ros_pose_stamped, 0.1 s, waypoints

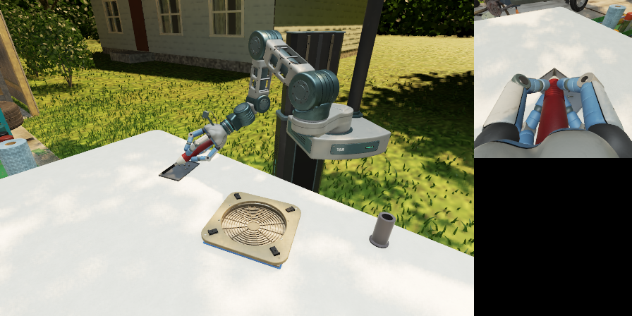R -26 -521 77, 17 -85 -50, -76 21 -62, 27, tips 0 -21 156, 24 0 156, 0 25 156, -23 0 157. Base. Camera 879 -498 523, -87 15 -47, 17 98 0
pose: {position: {x: -0.0259, y: -0.5212, z: 0.0771}, orientation: {x: 0.405, y: -0.766, z: 0.479, w: 0.141}}
gripper: {position: 0.0270}
thumb: {thumb_x: 0.0000, thumb_y: -0.0206, thumb_z: 0.1563}
index: {index_x: 0.0238, index_y: 0.0000, index_z: 0.1561}
middle: {middle_x: 0.0000, middle_y: 0.0253, middle_z: 0.1559}
ring: {ring_x: -0.0229, ring_y: 0.0000, ring_z: 0.1572}
base: {forward: 0.0000, left: 0.0000, turn_left: 0.000}

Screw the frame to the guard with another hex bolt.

pose: {position: {x: -0.0260, y: -0.5157, z: 0.0860}, orientation: {x: 0.406, y: -0.766, z: 0.478, w: 0.142}}
gripper: {position: 0.0128}
thumb: {thumb_x: 0.0010, thumb_y: -0.0005, thumb_z: 0.1452}
index: {index_x: -0.0158, index_y: 0.0000, index_z: 0.1274}
middle: {middle_x: 0.0050, middle_y: -0.0117, middle_z: 0.1318}
ring: {ring_x: 0.0141, ring_y: -0.0010, ring_z: 0.1331}
base: {forward: 0.0000, left: -0.0001, turn_left: -0.001}
